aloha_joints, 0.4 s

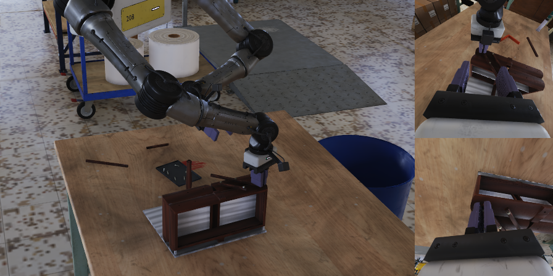R joints 58 11 -92 61 66 -68 -116, 553 -50 180, 0 0 -100, -16 -99 0, 6. L joints 46 23 -109 113 -32 -83 -81, 393 -4 274, 90 -25 -36, -27 -96 0, 54. Torso joints 583. Base. Camera 1321 -1506 1174, -49 74 -46, 83 56 2
[0.800, 0.393, -1.895, 1.970, -0.563, -1.453, -1.408, 0.58, 1.021, 0.197, -1.612, 1.061, 1.149, -1.193, -2.020, 0.06, 0.583, 0.000, 0.000, 0.000]

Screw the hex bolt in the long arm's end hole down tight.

[0.801, 0.394, -1.895, 1.971, -0.562, -1.453, -1.409, 0.58, 0.968, 0.191, -1.504, 1.053, 1.067, -1.244, -1.107, 0.00, 0.583, 0.000, 0.000, 0.000]
